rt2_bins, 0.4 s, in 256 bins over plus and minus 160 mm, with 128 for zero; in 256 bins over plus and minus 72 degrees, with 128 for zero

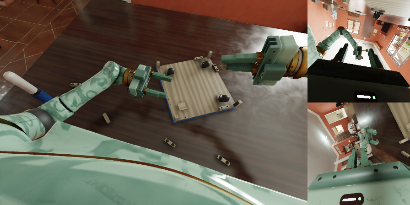R 436 -95 1045, 0 96 -29, -12 -29 -95, 12. L 401 51 911, 0 -100 1, 100 0 0, 60. Base. Camera 139 18 1318, 42 13 -90, 29 -96 0

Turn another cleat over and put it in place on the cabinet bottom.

0 109 184 101 151 118 128 255 128 128 128 128 128 128 115 128 128 128
